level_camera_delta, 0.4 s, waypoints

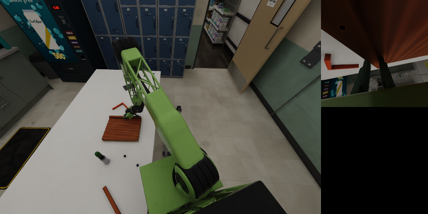R -355 923 647, -71 71 2, -2 0 -100, 23. Base. Head -19 50. Camera 964, 0 77 64, 100 0 0

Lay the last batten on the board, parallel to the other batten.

R500498500499500500510 B500500500 E501500
